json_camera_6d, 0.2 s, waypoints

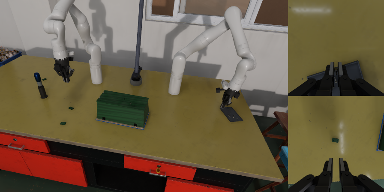R -487 -109 1116, -5 82 57, 97 18 -17, 11. L 547 60 1229, -19 78 59, 18 -57 81, 6. Camera 809, 5 -82 -58
{"right": {"position": [-0.487, -0.109, 1.116], "rotation": [0.242, -0.548, 0.801, 0.969, 0.179, -0.170], "gripper": 0.011}, "left": {"position": [0.547, 0.060, 1.229], "rotation": [-0.967, -0.254, 0.032, 0.175, -0.566, 0.806], "gripper": 0.006}}

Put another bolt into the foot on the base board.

{"right": {"position": [-0.487, -0.109, 1.116], "rotation": [0.242, -0.548, 0.801, 0.969, 0.178, -0.171], "gripper": 0.011}, "left": {"position": [0.495, 0.052, 1.209], "rotation": [-0.941, -0.337, -0.021, 0.184, -0.564, 0.805], "gripper": 0.000}}
